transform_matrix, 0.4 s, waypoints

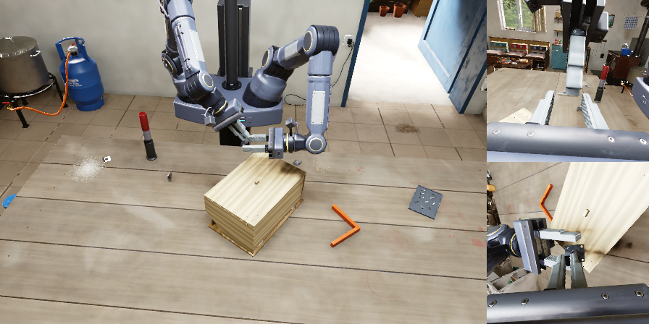R 455 99 312, 1 62 -79, 1 -79 -62, 7. L 461 109 284, 0 -100 -10, -100 0 0, 42. Base. Camera 1379 173 1033, -74 -6 -67, -9 100 1
right matrix: 1.000 0.006 0.011 0.455 -0.002 -0.787 0.616 0.099 0.013 -0.616 -0.787 0.312; gripper: 0.007
left matrix: 0.001 -1.000 0.002 0.461 -0.095 -0.002 -0.995 0.109 0.995 0.001 -0.095 0.284; gripper: 0.042
base: 0.000 0.000 0.000

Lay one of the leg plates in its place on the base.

right matrix: 1.000 0.007 0.012 0.456 -0.002 -0.786 0.618 0.098 0.014 -0.618 -0.786 0.317; gripper: 0.000
left matrix: 0.000 -1.000 0.002 0.461 -0.095 -0.002 -0.995 0.147 0.995 0.000 -0.095 0.281
